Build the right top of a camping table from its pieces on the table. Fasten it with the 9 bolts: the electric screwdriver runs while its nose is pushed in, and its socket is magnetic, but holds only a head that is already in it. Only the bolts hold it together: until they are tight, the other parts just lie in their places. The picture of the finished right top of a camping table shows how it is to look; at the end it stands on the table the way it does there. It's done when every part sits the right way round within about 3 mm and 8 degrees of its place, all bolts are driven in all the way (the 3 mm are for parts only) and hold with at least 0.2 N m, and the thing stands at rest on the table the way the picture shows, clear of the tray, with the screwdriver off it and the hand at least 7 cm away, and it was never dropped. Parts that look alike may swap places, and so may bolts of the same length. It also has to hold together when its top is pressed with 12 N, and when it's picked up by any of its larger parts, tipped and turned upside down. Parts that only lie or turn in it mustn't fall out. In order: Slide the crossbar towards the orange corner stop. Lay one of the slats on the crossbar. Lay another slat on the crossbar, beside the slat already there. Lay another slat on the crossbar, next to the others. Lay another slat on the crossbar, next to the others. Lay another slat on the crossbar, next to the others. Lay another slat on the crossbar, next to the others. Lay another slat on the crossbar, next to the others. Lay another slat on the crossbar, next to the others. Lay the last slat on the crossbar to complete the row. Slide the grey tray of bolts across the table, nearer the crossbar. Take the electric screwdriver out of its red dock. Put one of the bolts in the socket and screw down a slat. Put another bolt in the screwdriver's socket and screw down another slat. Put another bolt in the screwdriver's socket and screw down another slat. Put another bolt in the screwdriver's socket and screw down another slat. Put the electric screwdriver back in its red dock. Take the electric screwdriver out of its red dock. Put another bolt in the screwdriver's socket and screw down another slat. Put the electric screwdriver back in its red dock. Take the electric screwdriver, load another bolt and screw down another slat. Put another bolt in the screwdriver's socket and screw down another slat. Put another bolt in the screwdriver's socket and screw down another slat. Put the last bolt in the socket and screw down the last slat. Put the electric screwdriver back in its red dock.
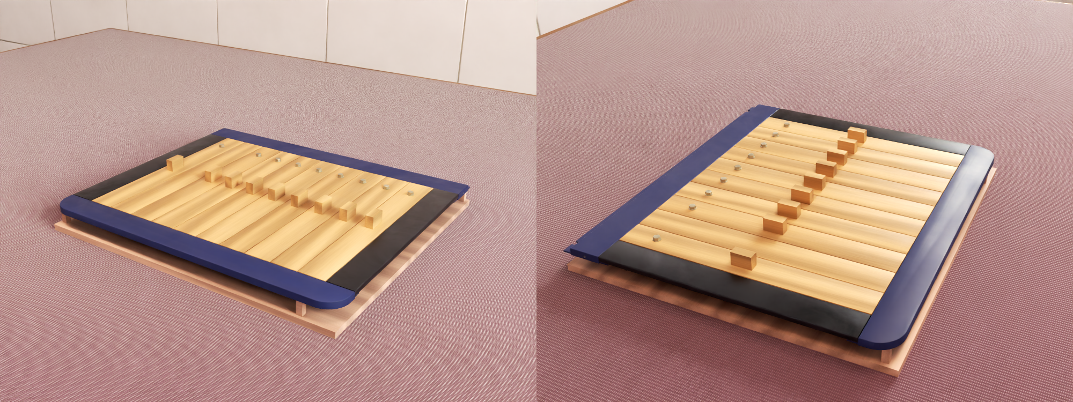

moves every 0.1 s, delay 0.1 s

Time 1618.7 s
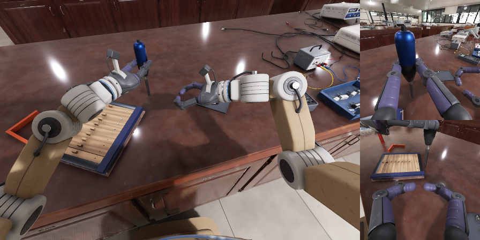C550 R498594353416540537541499591014t500485630i500515631e574596290 L473575367550511586586494450026t500495651i500453656e411598267 E492550

Lt500444450i500576481
Lt500443449i500578480
Li500576481
Lt500444450i500578480
Lt500443449i500576481
Li500578480
Lt500444450i500576481 B500500503
Lt500443449i500578480 B500499511
Li500576481 B500497524
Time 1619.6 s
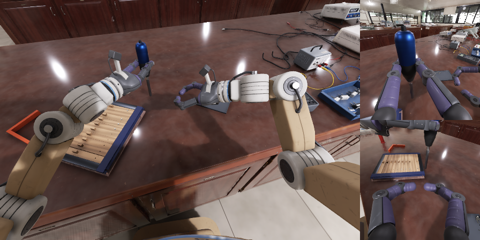C550 R498594353416540537541499591014t500485630i500515631e574596290 L474575367551510585586494449026t500495651i500453656e411598268 E492550

Lt500444450i500578480 B500495539
Lt500443449i500576481 B499493551
Li500578480 B499492562
L500497498501500500500t500444450i500576481 B500491569
Lt500443449i500578480 B500491574
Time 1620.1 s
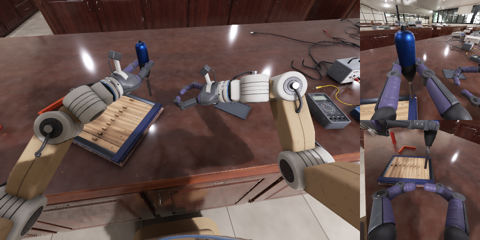C550 R498594353416540537541499591014t500485630i500515631e575596289 L474575367551510585586495449026t500495651i500453656e412598270 E492550

Li500576481 B500490578
Lt500444450i500578480 B500490577
Lt500443449i500576481 B500490575
Li500578480 B499492568
Lt500444450i500576481 B499493560
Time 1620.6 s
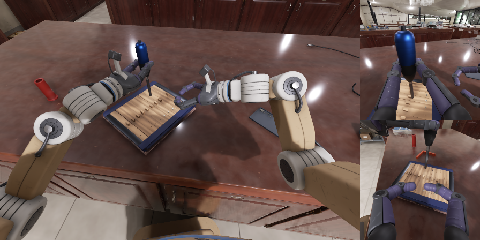C550 R498594353416540537541499591014t500485630i500515631e575596289 L474575367551510585586495449026t500495651i500453656e412598269 E492550

Lt500443449i500578480 B500494549
Li500576481 B500495536
Lt500444450i500578480 B500497522
Lt500443449i500576481
Li500578480
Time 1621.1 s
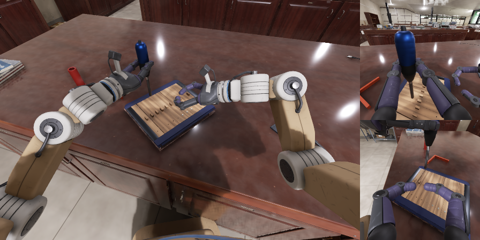C550 R498594353416540537541499591014t500485630i500515631e574596290 L474575367551510586586495449026t500495651i500453656e411598267 E492550

Lt500444450i500576481
Lt500443449i500578480
Li500576481
Lt500444450i500578480
Lt500443449i500576481
Li500578480
Lt500444450i500576481
Lt500443449i500578480
Li500576481
Lt500444450i500578480
Lt500443449i500576481
Li500578480
Lt500444450i500576481
R498499497503497498500e505497503 Lt500443449i500578480
R496501496506494496500t500501500i500499500e511493506 Li500576481
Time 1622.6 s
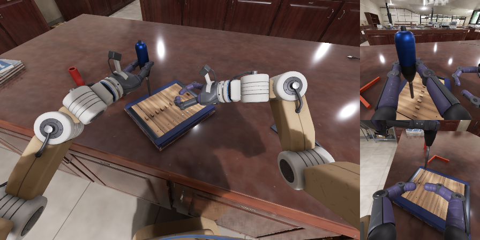C550 R498594352416540537539498592014t500485630i500515631e575596291 L474575367551510586586495449026t500495651i500453656e411598267 E492550

R494503493511489492500e517487510 Lt500444450i500578480
R492505490517483489500e521480515 Lt500443449i500576481
R491507488523476485500e521472521 Li500578480
R492510487527471481500e516466524 Lt500444450i500576481
R497511487529468479500e509463524 Lt500443449i500578480
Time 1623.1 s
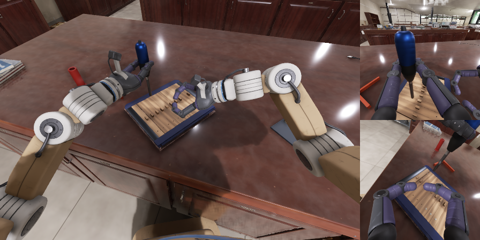C550 R494597348416548525509466594012t500486630i500514631e583589296 L474575367551510586586495449026t500495651i500453656e411598267 E492550

R503511488530466479500e506461523 Li500576481
R512511491529465479500e507458521 Lt500444450i500578480
R521511495528464479500e507455519 Lt500443449i500576481
R529511499526465480500e508455516 Li500578480
R535511501523466480500e508454512 Lt500444450i500576481
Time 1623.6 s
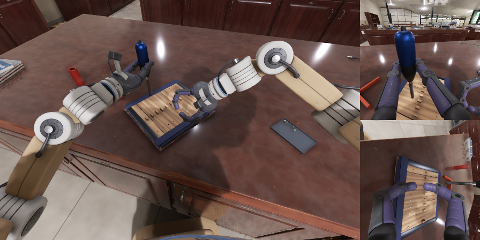C550 R499604344429570507442436550012t500486630i500514631e588569307 L474575367551510586586495449026t500495651i500453656e411598267 E492550

R541511504521467481500e508457508 Lt500443449i500578480
R545511507518469483500e507462504 Li500576481
R548511507515472485500 Lt500444450i500578480
R548509508513474486500e506473500 Lt500443449i500576481
R549509507511476487500 Li500578480
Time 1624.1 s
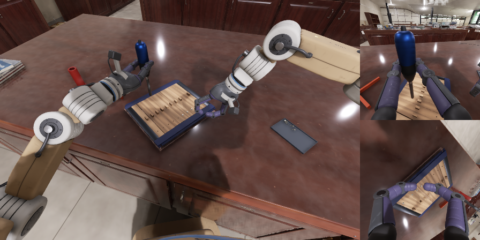C550 R525611348453589500413454483012t500486630i500514631e595546310 L474575367551510586586495449026t500495651i500453656e411598267 E492550

R550508508510478488500 Lt500444450i500576481
R547508506508481489500 Lt500443449i500578480
R546507506506482490500e504488498 Li500576481
R545507505505483491500e504485498 Lt500444450i500578480e501498500
R548507506505483491500 Lt500443449i500576481
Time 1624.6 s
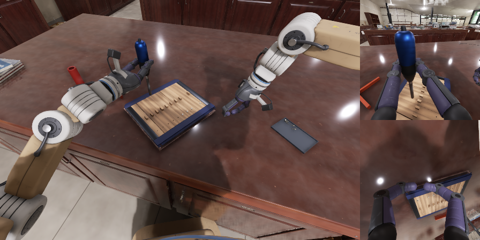C550 R548615351469595499418472450012t500486630i500514631e599539308 L474573366551510586586495449026t500495651i500453656e411597268 E492550

R550506505505483491500 Li500578480
R551509502504483491500 Lt500444450i500576481
R550507502504484492500 Lt500443449i500578480
R550506501503484493500 Li500576481
R551506499503485493500 Lt500444450i500578480
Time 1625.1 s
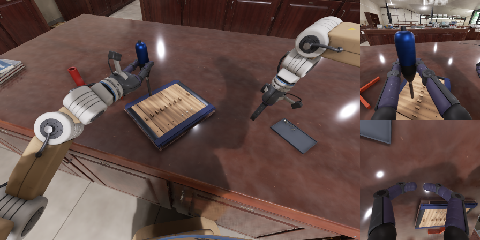C550 R575621354483599499434488426012t500486630i500514631e604537305 L474575367551510586586495449026t500495651i500453656e411598267 E492550

R551506498503485493500 Lt500443449i500576481
R551506496502485493500e505497497 Li500578480
R552507495501485493500 Lt500444450i500576481e500499502
R549507494501486494500 Lt501443449i500578480
R546509493501487494500 Li500576481
